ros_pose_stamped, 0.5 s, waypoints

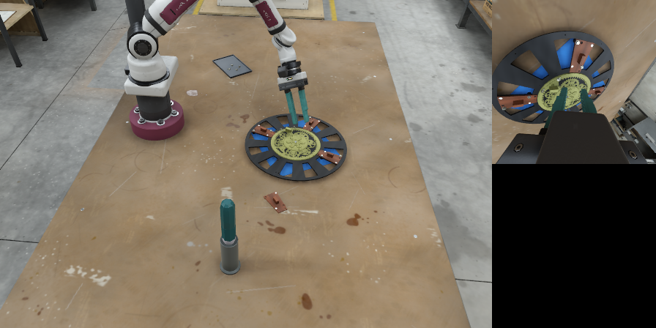R 457 -3 818, 28 -49 -83, 88 -20 42, 26. Camera 385 -996 1563, -7 72 -69, 100 10 0
pose: {position: {x: 0.4568, y: -0.0032, z: 0.8176}, orientation: {x: 0.776, y: 0.559, z: -0.030, w: 0.292}}
gripper: {position: 0.0262}

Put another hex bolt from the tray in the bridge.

pose: {position: {x: 0.4698, y: -0.0129, z: 0.8228}, orientation: {x: 0.943, y: 0.324, z: 0.013, w: 0.081}}
